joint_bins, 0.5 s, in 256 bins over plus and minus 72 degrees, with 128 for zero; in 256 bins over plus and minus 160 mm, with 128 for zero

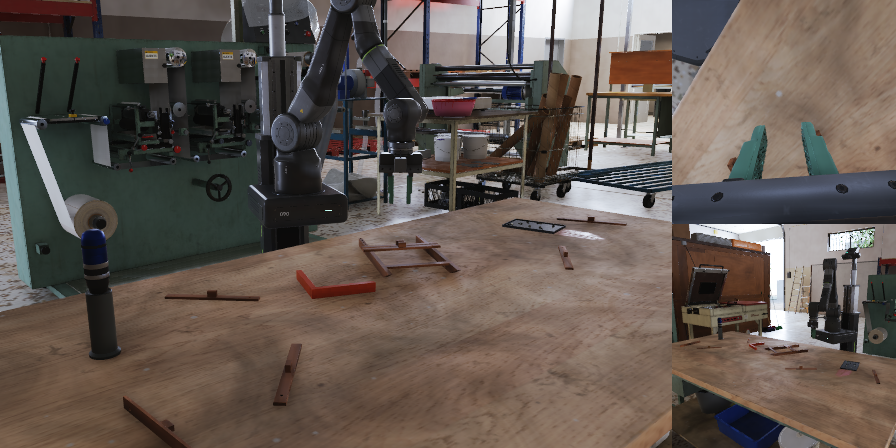R joints -36 36 104 0 40 60, 426 185 106, 0 -1 -100, 41 91 -1, 34. Torso joints 439. Base. Camera 1923 -464 420, -93 29 -23, 30 95 -1

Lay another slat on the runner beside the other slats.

128 128 128 128 128 128 78 128 186 29 128
